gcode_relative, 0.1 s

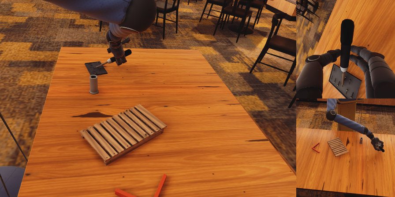R 814 197 72, 35 57 -74, 16 -82 -56, 23, tips 0 -24 176, 15 22 178, -15 21 178. Base. Camera 274 -962 708, 46 67 -58, 86 -50 10

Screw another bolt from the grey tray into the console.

G91 G1 X0.3 Y-0.1 Z1.5 A0.0 B0.0 C0.0 S8.0
